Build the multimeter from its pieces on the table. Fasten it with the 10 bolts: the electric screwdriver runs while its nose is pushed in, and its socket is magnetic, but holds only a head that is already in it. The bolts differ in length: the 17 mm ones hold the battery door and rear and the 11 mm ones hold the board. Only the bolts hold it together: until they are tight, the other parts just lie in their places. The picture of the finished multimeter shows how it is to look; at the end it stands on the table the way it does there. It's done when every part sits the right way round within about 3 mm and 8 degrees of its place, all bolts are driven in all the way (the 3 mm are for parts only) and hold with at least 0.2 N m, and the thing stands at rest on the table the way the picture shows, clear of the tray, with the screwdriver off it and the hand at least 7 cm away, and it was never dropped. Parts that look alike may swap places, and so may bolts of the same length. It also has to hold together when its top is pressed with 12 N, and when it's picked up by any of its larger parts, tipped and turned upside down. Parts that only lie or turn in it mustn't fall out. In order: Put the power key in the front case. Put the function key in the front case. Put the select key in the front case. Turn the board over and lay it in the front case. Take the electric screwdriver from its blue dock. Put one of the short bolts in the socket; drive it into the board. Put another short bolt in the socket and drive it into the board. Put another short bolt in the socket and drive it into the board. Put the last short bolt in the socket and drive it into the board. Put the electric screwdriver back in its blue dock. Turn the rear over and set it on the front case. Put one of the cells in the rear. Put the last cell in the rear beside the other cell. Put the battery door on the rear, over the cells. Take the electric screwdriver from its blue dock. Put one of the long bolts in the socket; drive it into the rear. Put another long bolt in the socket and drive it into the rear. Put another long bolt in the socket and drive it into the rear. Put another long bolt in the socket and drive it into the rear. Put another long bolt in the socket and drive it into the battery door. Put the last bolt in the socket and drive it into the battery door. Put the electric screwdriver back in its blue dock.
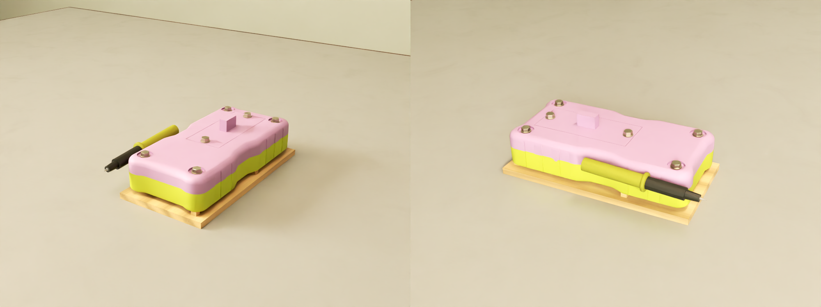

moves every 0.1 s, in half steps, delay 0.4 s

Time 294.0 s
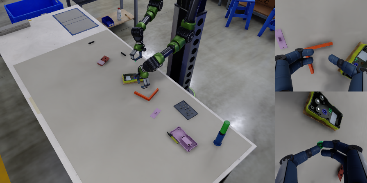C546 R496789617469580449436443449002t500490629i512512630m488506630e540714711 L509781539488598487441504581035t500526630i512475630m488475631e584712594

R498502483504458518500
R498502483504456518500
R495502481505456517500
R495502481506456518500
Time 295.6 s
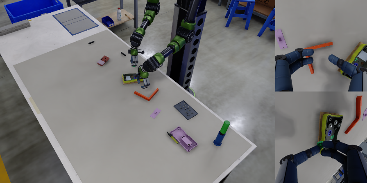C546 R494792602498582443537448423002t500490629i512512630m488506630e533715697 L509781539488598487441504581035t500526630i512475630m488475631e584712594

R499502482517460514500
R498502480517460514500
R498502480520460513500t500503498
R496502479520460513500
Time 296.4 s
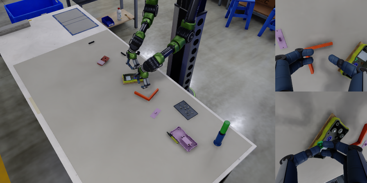C546 R493793595508593463578471444002t500490629i512512630m488506630e529713684 L509781539488598487441504581035t500526630i512475630m488475631e584712594

R498502483525462510500
R498502483525464510500i500496498
R498502483527464511500
R499502482527464508500
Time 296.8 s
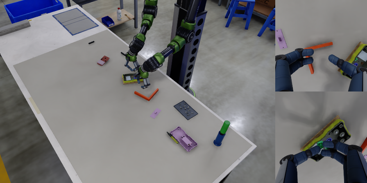C546 R492793591509597478591483462002t500490629i512512631m488506630e527711676 L509781539488598487441504581035t500526630i512475630m488475631e584712594

R498506483524466509500
R500512484521472506500
R500518490513480505500
R502516494508490503500
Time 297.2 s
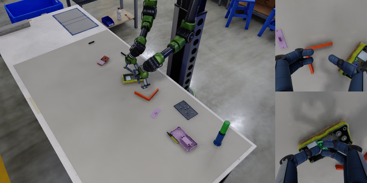C546 R492794589506600496598493481002t500490629i512512631m488506630e526708666 L509781539488598487441504581035t500526630i512475630m488475631e584712594

R503510500
hold
R502500504500500500500
hold
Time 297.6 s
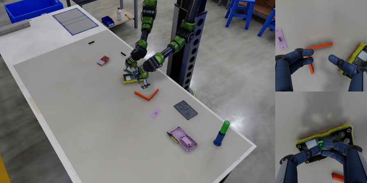C546 R491797586503600507600498494002t500490629i512512631m488506630e525704658 L509781539488598487441504581035t500526630i512475630m488475631e584712594

hold
hold
hold
hold
hold
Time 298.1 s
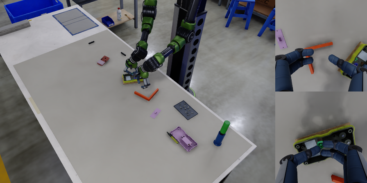C546 R492798586502600507600498494002t500490629i512512631m488506630e525704657 L509781539488598487441504581035t500526630i512475630m488475631e584712594

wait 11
Ri500495497
Rt500502499
hold
hold
Rt500503499
Ri500496498
hold
hold
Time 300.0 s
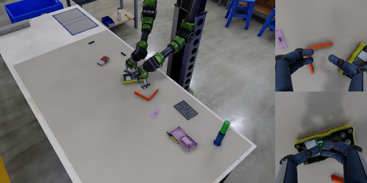C546 R492798586502600507600498494002t500490629i512511631m488506630e525704657 L509781539488598487441504581035t500526630i512475630m488475631e584712594

Rt500503498
hold
hold
hold
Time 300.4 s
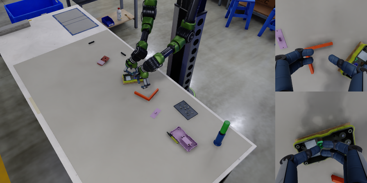C546 R492798586502600507600498494002t500490630i512511631m488506630e525704657 L509781539488598487441504581035t500526630i512475630m488475631e584712594

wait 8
R500500503
R496504505500504497500
R495510506498506496500
R493518505498508496500
R495522503497506498500
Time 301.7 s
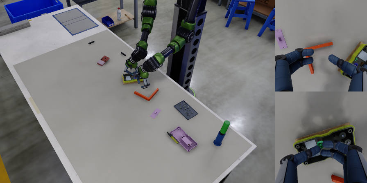C546 R492798586502600507600498494001t500490630i512511631m488506630e525704657 L509781539488598487441504581035t500526630i512475630m488475631e584712594

R496520502
R499516502498502499500
hold
hold
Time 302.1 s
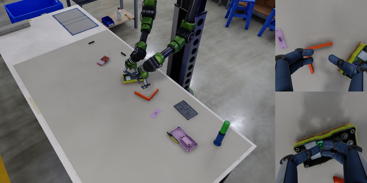C546 R491801587505600506599496491001t500490630i512511631m488506630e524703655 L509781539488598487441504581035t500526630i512475630m488475631e584712594

hold
hold
hold
hold
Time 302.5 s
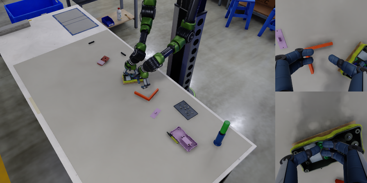C546 R491803587505600506599495490001t500490630i512511631m488506630e523702654 L509781539488598487441504581035t500526630i512475630m488475631e584712594

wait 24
R505500504502500501500
R506502505503502502500
R505504504
R503504502
hold
R500502503
R500502503i500497499
R500498503
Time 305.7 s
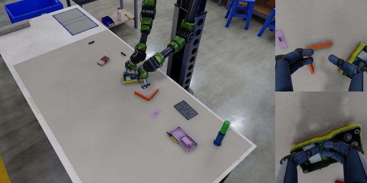C546 R491803587504600507599496489001t500490630i512511631m488506630e523701652 L509781539488598487441504581035t500526630i512475630m488475631e584712594

hold
hold
hold
hold
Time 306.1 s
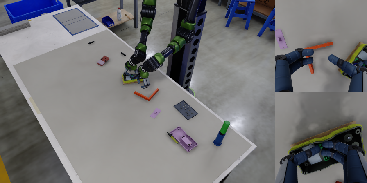C546 R491804587504600507599496489002t500490630i512511630m488506630e523700651 L509781539488598487441504581035t500526630i512475630m488475631e584712594

hold
hold
hold
R502500501
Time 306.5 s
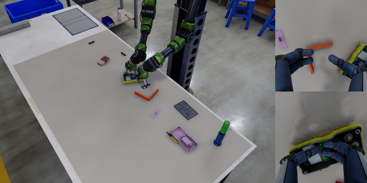C546 R491804587504600507599496489001t500490629i512511631m488506630e523701652 L509781539488598487441504581035t500526630i512475630m488475631e584712594

R502502501
R502506501500498500500
R502506501500494500500
R503506502500498500500
R502504504500510500500
R502504504500508500500
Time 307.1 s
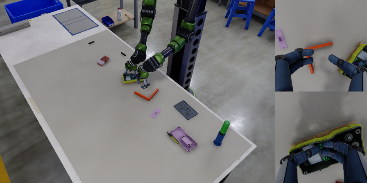C546 R491804587504600507599496489002t500490629i512511631m488506630e523700651 L509781539488598487441504581035t500526630i512475630m488475631e584712594

R502504504500496500500
R502504504i500496498
R502504504500498500500
R502502504501506498500
